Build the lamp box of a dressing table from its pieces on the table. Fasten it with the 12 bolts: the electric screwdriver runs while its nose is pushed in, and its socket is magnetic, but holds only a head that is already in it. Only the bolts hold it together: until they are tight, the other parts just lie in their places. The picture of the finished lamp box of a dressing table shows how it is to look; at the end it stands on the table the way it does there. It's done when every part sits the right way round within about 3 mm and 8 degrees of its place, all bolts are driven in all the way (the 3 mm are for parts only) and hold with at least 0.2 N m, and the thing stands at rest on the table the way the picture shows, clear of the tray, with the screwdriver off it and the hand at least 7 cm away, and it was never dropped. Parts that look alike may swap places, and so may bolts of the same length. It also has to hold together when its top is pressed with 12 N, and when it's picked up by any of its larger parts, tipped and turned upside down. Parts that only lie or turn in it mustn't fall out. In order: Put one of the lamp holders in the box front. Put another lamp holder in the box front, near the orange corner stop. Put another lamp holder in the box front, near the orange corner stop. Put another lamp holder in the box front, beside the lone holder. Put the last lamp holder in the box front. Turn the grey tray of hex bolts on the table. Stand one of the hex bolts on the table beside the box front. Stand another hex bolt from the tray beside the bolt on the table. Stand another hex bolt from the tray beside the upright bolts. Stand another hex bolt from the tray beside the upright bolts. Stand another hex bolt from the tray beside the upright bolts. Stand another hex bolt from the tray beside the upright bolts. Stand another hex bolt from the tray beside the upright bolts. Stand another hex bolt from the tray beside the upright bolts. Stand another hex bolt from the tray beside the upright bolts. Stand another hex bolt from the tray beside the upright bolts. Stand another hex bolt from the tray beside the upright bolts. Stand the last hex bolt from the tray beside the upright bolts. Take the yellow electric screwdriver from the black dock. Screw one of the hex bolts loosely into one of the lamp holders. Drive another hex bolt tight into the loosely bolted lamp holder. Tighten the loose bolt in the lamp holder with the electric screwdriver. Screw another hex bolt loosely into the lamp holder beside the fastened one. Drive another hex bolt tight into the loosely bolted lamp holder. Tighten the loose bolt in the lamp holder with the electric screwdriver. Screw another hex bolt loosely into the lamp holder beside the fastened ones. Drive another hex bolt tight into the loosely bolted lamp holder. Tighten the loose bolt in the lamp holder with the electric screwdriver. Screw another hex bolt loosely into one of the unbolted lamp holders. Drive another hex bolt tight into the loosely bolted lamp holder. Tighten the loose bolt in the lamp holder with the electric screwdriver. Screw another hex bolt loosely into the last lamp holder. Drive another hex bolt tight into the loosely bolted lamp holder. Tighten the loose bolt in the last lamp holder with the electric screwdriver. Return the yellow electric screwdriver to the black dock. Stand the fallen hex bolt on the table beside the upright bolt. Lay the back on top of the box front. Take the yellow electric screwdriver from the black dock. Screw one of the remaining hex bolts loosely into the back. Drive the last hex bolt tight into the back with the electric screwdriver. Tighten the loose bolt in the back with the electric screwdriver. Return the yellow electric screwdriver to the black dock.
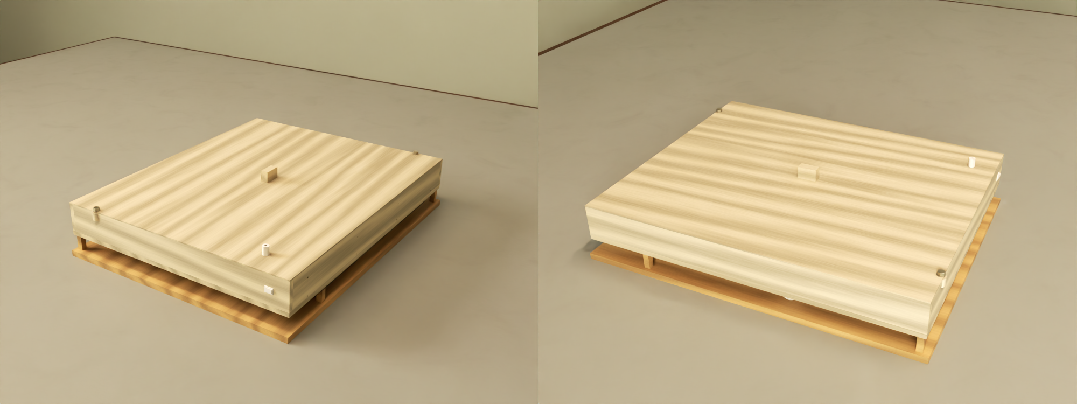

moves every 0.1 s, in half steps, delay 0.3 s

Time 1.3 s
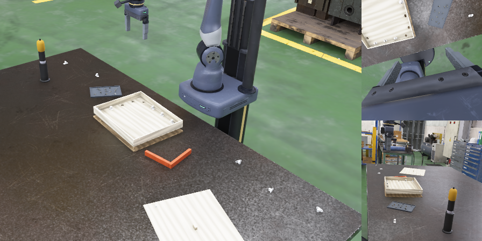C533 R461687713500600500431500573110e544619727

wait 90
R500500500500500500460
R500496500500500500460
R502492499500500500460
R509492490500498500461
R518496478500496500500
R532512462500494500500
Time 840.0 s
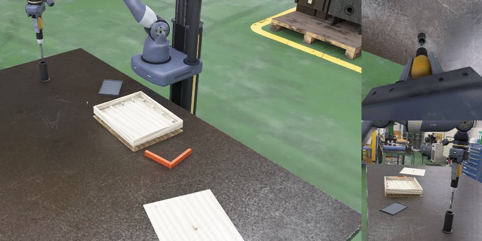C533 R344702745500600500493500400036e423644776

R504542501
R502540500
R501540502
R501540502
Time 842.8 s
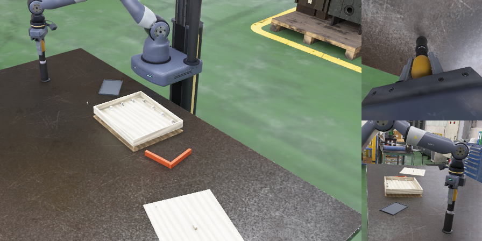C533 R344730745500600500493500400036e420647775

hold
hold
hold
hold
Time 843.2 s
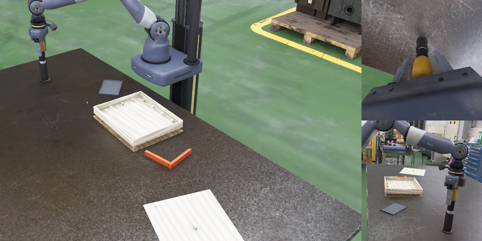C533 R345730745500600500493500400062e420647775

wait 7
R502498500
R506496499
R513492499
R527486498
R542476496500500500518
R561464488500502500500
R571464478500504500500
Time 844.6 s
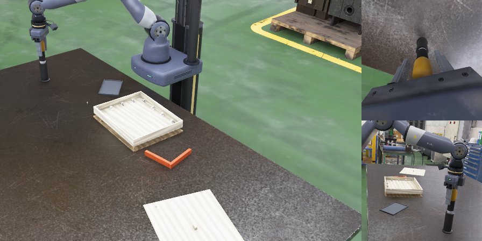C533 R346729745500600500493500400062e421646775

R582484460500508500500
R585506446500510498500
R584522442500510498500
R582528442498512500500
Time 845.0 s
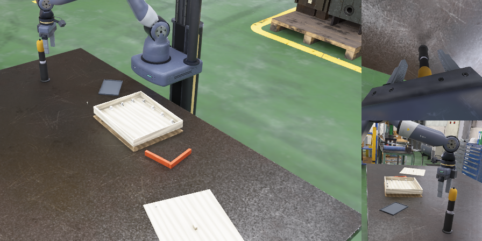C533 R358723742500600500492500400080e431638776

R582532442498512500500
R582532442500510500500
R580532443500510500500
R582534440500512500500
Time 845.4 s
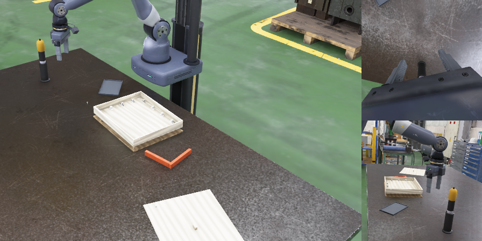C533 R376727729500600500484500401080e440634772

R580532441498512500500
R580534441499510498500
R580536443500510498500
R577536445500510500500
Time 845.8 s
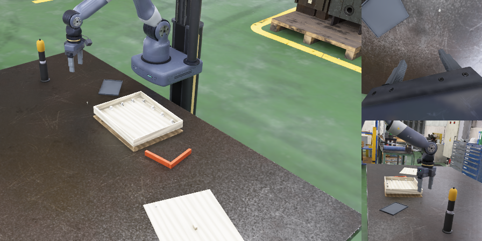C533 R393735716499600500475500403080e446633766

R580538443498510500500
R577540446498510500500
R569542451500510500500
R555540460500508500500
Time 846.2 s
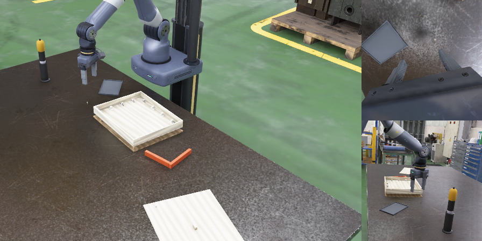C533 R411743703500600500468500405080e451635758

R538536472
R520528486498502500500
R510518494
R504510501
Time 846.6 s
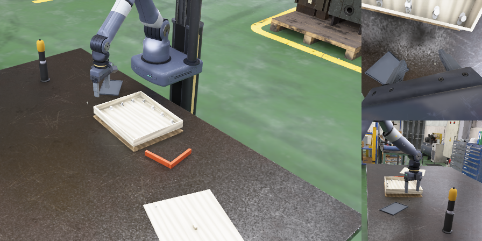C533 R426752691499600500461500408080e455639749

R500502502
hold
hold
hold
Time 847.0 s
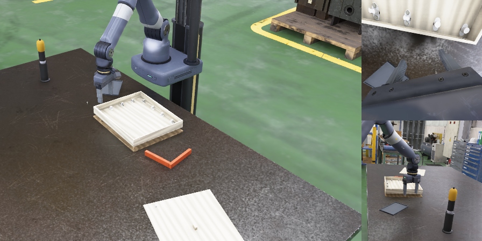C533 R429757689500600500460500408080e456641746

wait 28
R500498502500500500460
R500498502500498500460
R500500502500494500460
R500500502500486500460
R499502504500478500460
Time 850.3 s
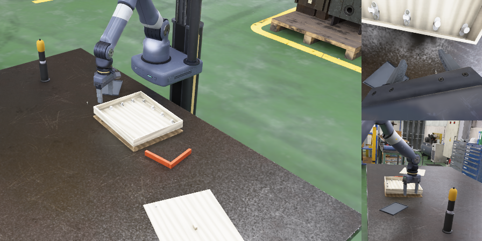C533 R428757689500600500460500408074e455641746

R499504506500474500466
R499506506500470500500
R497506503500470500500
R497506503500470500500
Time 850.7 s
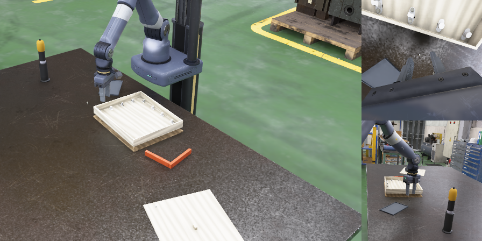C533 R428757690500600500472500404038e455641746

R497506505498468500500
R499506506498468500500
R499506506500470500500
R499506506500470500500
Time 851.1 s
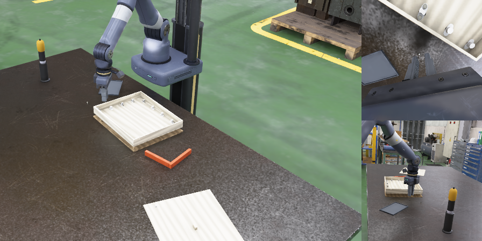C533 R428759690500600500495500400017e455642745

R497506505500470500500
R497506505500470500500
R497508503500472500500
R499506504500476500500
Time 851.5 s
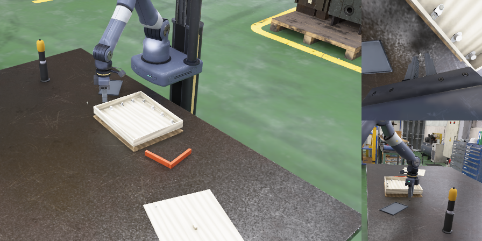C533 R427760691500600500519500402017e454642745

R499504504500482500500
R499502504500488500500
R500502502
hold
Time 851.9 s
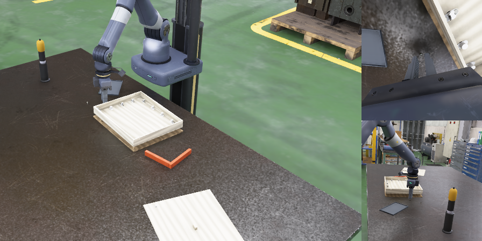C533 R427762691500600500538500407017e453643744

hold
hold
hold
hold
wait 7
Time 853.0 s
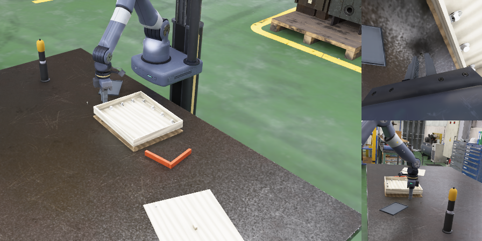C533 R427763692500600500541500409017e453643744

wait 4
R500498502500500500493
R500504502
R501512502
R501514502
R501510502
R500508502
R500506502
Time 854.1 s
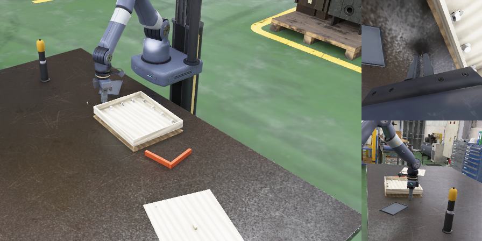C533 R427764692500600500541500409010e453644743

R500504502
hold
hold
hold
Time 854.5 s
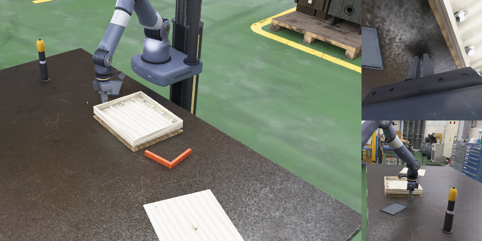C533 R427766692500600500541500409010e452645742

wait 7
R500498502498500500497
hold
R501498502500500500497
hold
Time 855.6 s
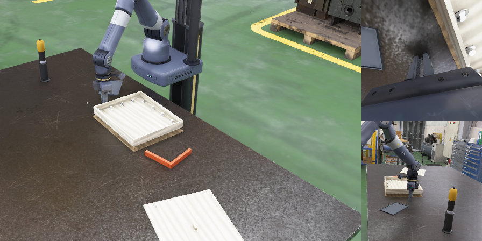C533 R427767692500600500541500409009e452645742

hold
R500498502500500500507
hold
hold
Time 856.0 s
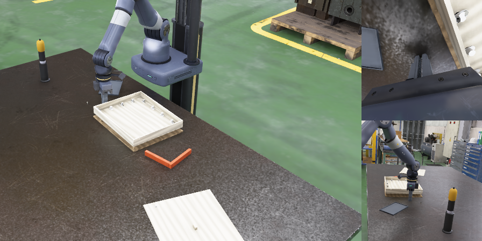C533 R427767692500600500541500409006e452645742

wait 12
R500496502
R498492501
R500486502
R501478504
R502470511
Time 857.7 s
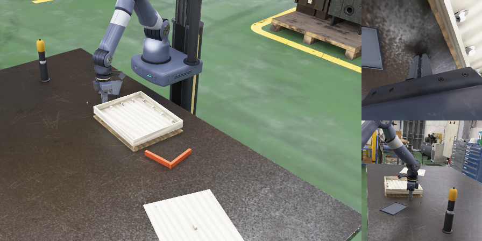C533 R427766692500600500541500409006e452645742

R500466525
R501472554
R504482579
R502492593500502500500
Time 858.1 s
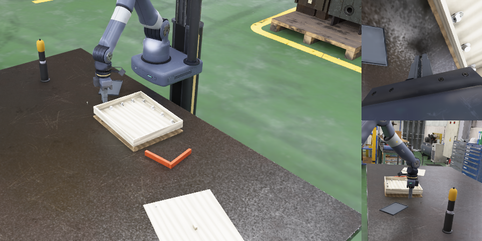C533 R427761693500600500541500409006e453643745

R502500595
R499510580
R500518562
R500524535
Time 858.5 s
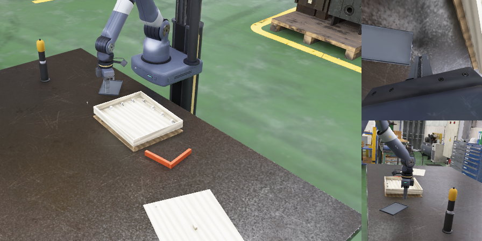C533 R427758710500600499540499408006e455635755

R500526516
R500522508
R499514504
R500508502
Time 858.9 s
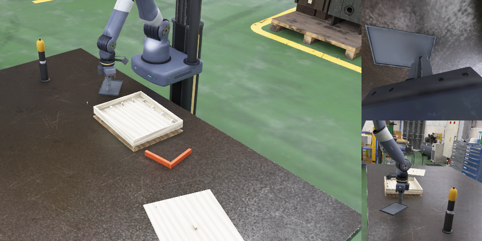C533 R427763721500600500540500408006e454633760

hold
hold
R500500500
hold
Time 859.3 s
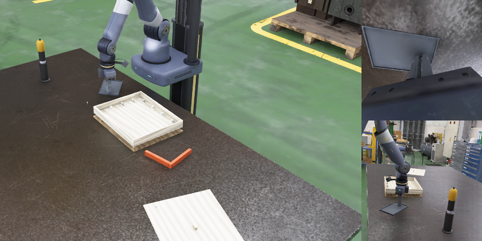C533 R427766722500600500540500409006e452635758

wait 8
R500498502500502500514
R500498502500502500504
hold
hold
hold
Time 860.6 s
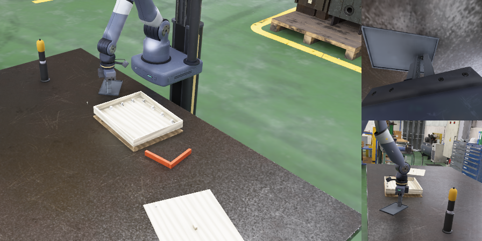C533 R427766722500600500540500408015e452635757

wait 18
R500498502
R500494502500500500510
R502482500500500502500
R500470500501500506500
R501470502507500514500
R501478504515502524500
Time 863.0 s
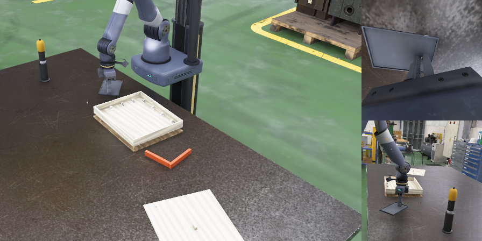C533 R427765722500600500540500408014e452634758

R501484502517504533500
R501490502517502539500
R501492504513500540500
R501494504509500541500
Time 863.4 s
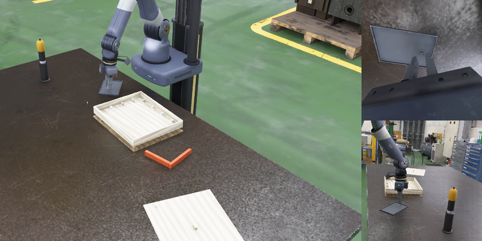C533 R427760722490599505539509408020e458632760

R501496504504498542500
R501496502500496543500
R501496502494494542500
R501496502489490538500
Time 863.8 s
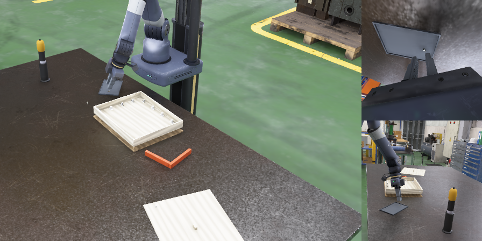C533 R428758722461591515532529410020e465632755

R501496504485488536500
R501498504482486533500
R500498502477484527500
R500498502474484521500
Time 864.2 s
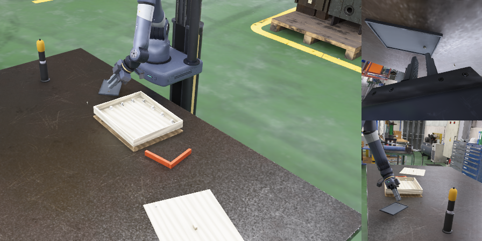C533 R428757722434575510526535410020e472635748

R501498502470484513500
R501500502467486509500
R500506502469488501500
R500510502470490495500
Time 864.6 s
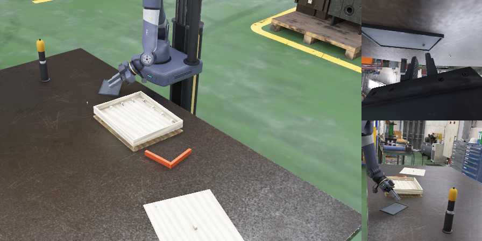C533 R428757723420560491530526408020e476639743

R501512502479494493500
R501510502491498496500
R500506502
hold
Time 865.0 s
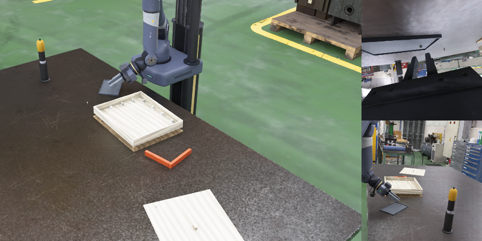C533 R429758723421554470539505408020e475642739

hold
hold
hold
hold
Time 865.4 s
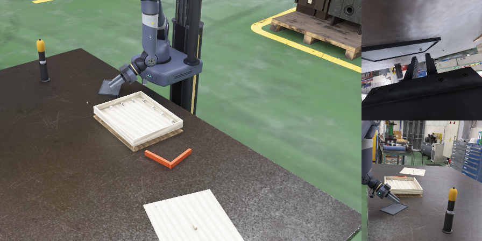C533 R429760723423554467540501408020e474644737

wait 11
R498500500500494500490
R495504497500484500500
R491506494498480500500
R491508496498488500500
R492508498500496500500
R496512499
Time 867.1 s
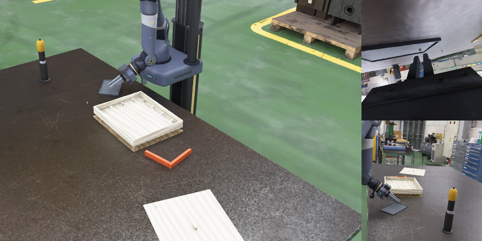C533 R429760722424554463545501411010e472644737

R500512500
R500508500
R500504502
hold
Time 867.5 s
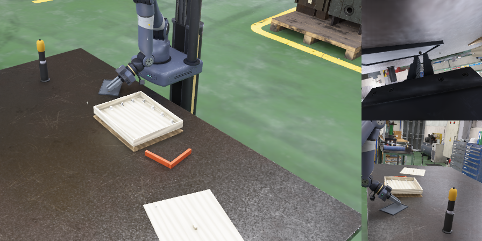C533 R427763721427554458550500413010e468647735

hold
R500500502
hold
hold
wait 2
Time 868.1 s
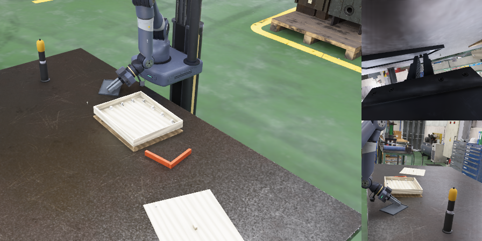C533 R427764721427554458550500413010e467649733

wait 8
R500498502500500500497
hold
hold
R500500502
R500500502500500500497
hold
hold
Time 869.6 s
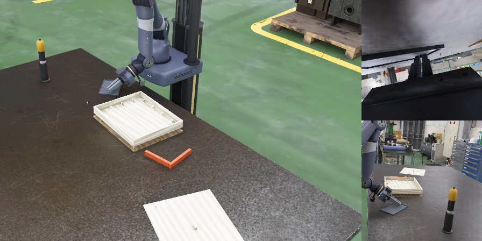C533 R427764721427554458550501413007e468649733

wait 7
R500498500
R500496502
R500492502
R500488502
R500482502
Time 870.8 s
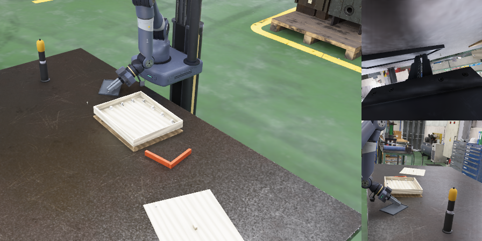C533 R427764721427554458550501413006e468649733

R497478495498506501500
R494478484495518503500
R492484471496532501500
R490490465493542496500
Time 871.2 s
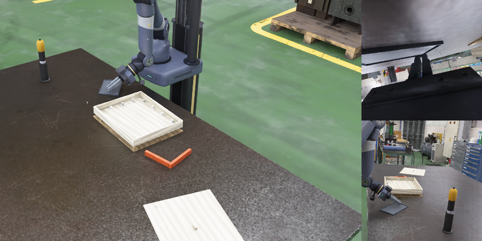C533 R427761721427554458550501413006e468646736

R490496465490548489500
R490500465486550482500
R490500465483552477500
R489500469482550473500
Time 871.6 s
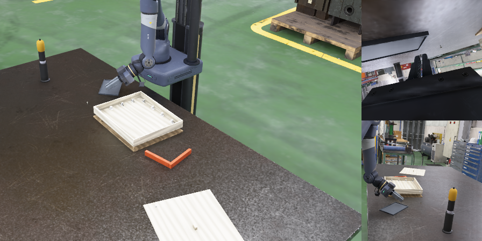C533 R425758716419552473529497404006e474643738

R491500471480548471500
R491502471479546468500
R491502471477544466500
R490500473476542463500
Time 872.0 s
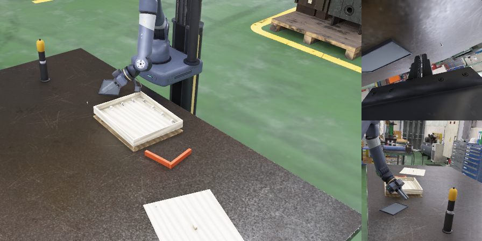C533 R423758708423564497490484402006e472642740

R492500473474540461500
R492502471473538460500
R491502469473538460500
R491502471472536462500
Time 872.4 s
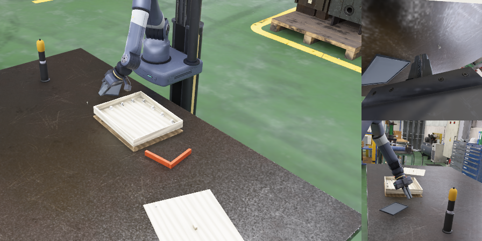C533 R421758701443582508453476415006e466641742

R491502471470536462500
R491502471468536461500
R491504469468534461500
R491506467466536461500
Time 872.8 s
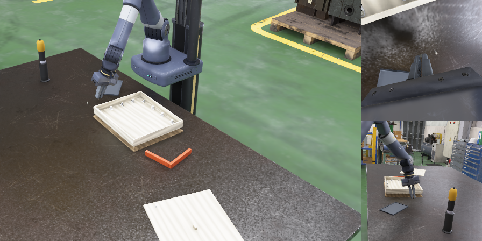C533 R419759694470596502425478438006e458640746

R493508469471532466500
R493514478477524476500
R495518486485514484500
R499518496494508492500
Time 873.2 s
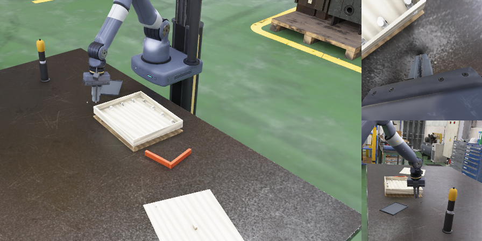C533 R417760687497598483407491464006e450642748

R502514500
R503508503
R501504502
R500502500
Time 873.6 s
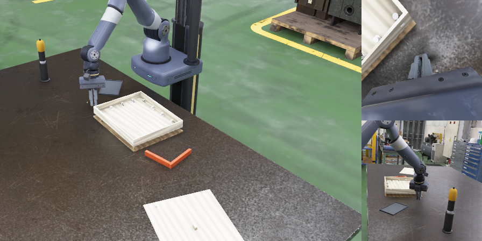C533 R416764683506596472403500477006e444645747

hold
R501500502
R501500502
hold
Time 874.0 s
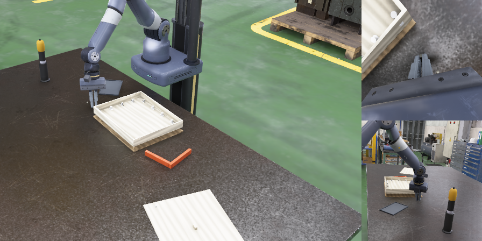C533 R416765683506596472403500477006e444646746

R501500502500500500510
hold
hold
hold
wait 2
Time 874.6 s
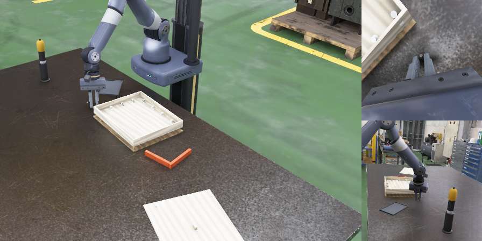C533 R416766683506596472403500477016e444646746

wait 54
R500496502
R500494502
R500486502500500500540
R498472501500504498540
R494462501499516496540
R486462497498536489540
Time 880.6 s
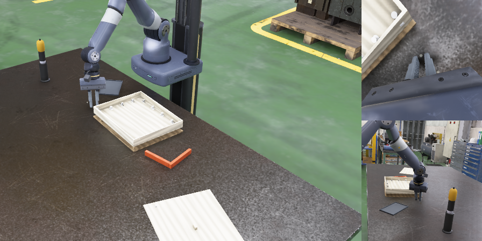C533 R416765683506596472403500477016e444646746

R481468495502550484540
R477472492503556480540
R477474492503556480534
R479476493503558480500
